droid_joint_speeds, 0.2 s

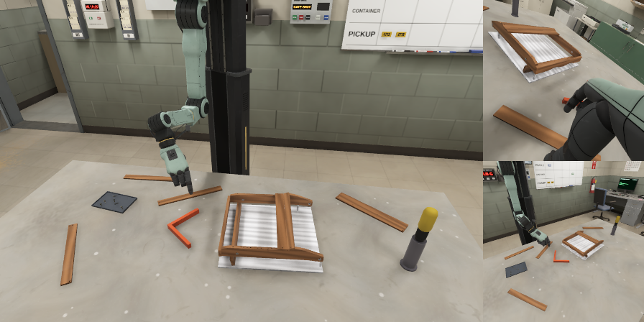R joints -23 -1 108 28 -84 -31, 422 273 69, -18 5 -98, 49 87 -4, 58, tips 19 3 149, 20 107 150, 8 53 89, -14 48 80. Torso joints 682. Base. Camera 1011 1070 768, -64 -55 -53, -65 76 -1

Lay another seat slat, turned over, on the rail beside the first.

[-0.26, -0.16, 0.15, -0.23, 0.15, 0.16, 0.58, 0.001, 0.033, -0.003, 0.000, -0.033, -0.040, 0.000, 0.000, 0.000, 0.000, 0.000, 0.000, 0.000, 0.000, 0.000, 0.00]
